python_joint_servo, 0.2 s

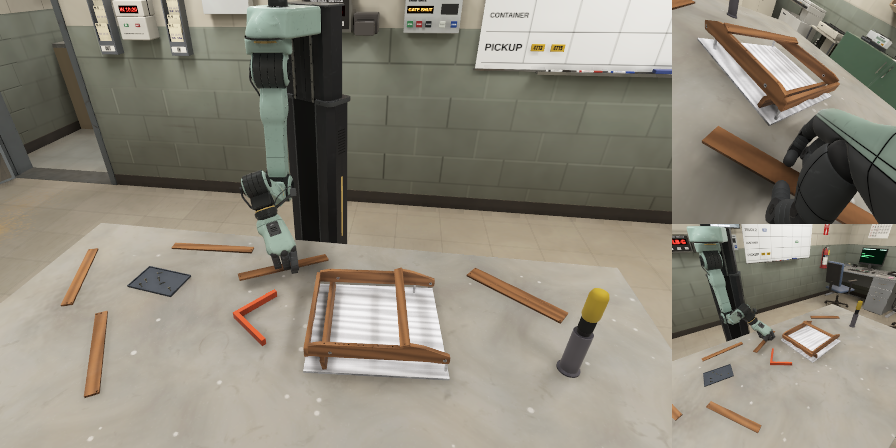R joints -37 1 124 20 -94 -15, 365 335 21, -15 4 -99, 47 88 -4, 12, tips 22 34 129, 23 76 131, 8 54 76, -14 52 67. Torso joints 536. Base. Camera 1011 1070 768, -64 -55 -53, -65 76 -1
arm.servo_j([-0.649, 0.019, 2.161, 0.353, -1.644, -0.257])
arm.gripper.move(0.012)
arm.move_thumb(0.022, 0.034, 0.129)
arm.move_index(0.023, 0.076, 0.131)
arm.move_middle(0.008, 0.054, 0.076)
arm.move_ring(-0.014, 0.052, 0.067)
torso.move(0.536)
base.move(0.000, 0.000, 0.000)

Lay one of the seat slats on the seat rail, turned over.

arm.servo_j([-0.649, 0.023, 2.161, 0.355, -1.649, -0.259])
arm.gripper.move(0.000)
arm.move_thumb(0.022, 0.039, 0.127)
arm.move_index(0.024, 0.070, 0.129)
arm.move_middle(0.008, 0.054, 0.075)
